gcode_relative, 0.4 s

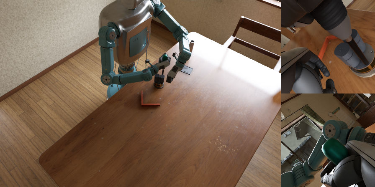R 397 6 991, -50 87 6, 87 49 7, 0, tips 11 40 123, 18 44 122, 6 42 75. L 510 -59 844, 0 1 -100, 0 100 1, 1, tips 17 -35 107, 18 -59 108, 7 -44 74. Base. Camera 1016 -998 2031, -40 47 -79, 76 65 1

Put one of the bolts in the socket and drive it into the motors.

T1 G91 G1 X-0.4 Y0.0 Z-1.6
T2 G91 G1 X0.0 Y0.0 Z0.0 A0.0 B0.0 C0.0 S1.6
